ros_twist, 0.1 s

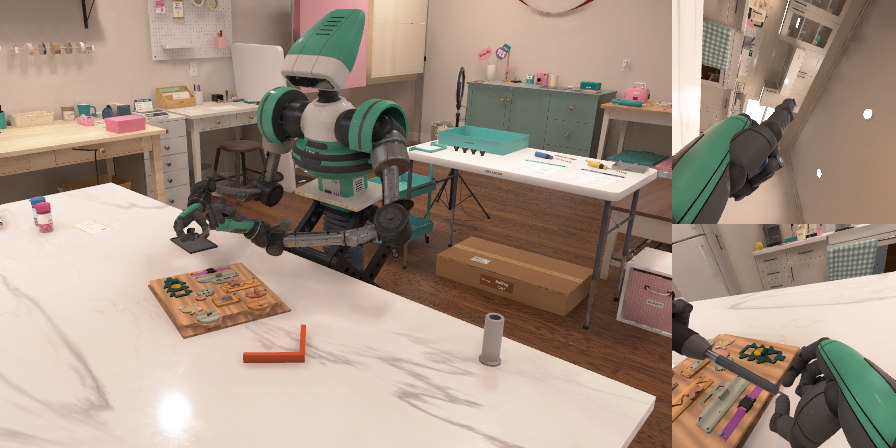R 494 -100 82, 14 76 -64, 99 -11 9, 3, tips 17 34 106, 18 60 108, 7 43 72, -10 41 61, -21 38 57. L 514 19 258, 16 -55 82, -99 -4 16, 0, tips 65 -95 80, 22 -36 72, 5 -36 73, -11 -29 65, -28 -39 71. Base. Camera 1409 1269 713, -70 -63 -34, -68 74 2

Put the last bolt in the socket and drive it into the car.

right_twist: {linear: {x: 0.000, y: 0.000, z: 0.000}, angular: {x: 0.00, y: 0.00, z: 0.00}}
right_gripper: {position: 0.003}
right_thumb: {thumb_x: 0.000, thumb_y: 0.000, thumb_z: 0.000}
right_index: {index_x: 0.000, index_y: 0.000, index_z: 0.000}
right_middle: {middle_x: 0.000, middle_y: 0.000, middle_z: 0.000}
right_ring: {ring_x: 0.000, ring_y: 0.000, ring_z: 0.000}
right_little: {little_x: -0.003, little_y: 0.001, little_z: 0.014}
left_twist: {linear: {x: 0.002, y: 0.017, z: 0.014}, angular: {x: 0.00, y: 0.00, z: 0.00}}
left_gripper: {position: 0.000}
left_thumb: {thumb_x: 0.000, thumb_y: 0.000, thumb_z: 0.000}
left_index: {index_x: 0.000, index_y: 0.000, index_z: 0.000}
left_middle: {middle_x: 0.000, middle_y: 0.000, middle_z: 0.000}
left_ring: {ring_x: 0.000, ring_y: 0.000, ring_z: 0.000}
left_little: {little_x: 0.000, little_y: 0.000, little_z: 0.000}
cmd_vel: {linear: {x: 0.000, y: 0.000}, angular: {z: 0.00}}
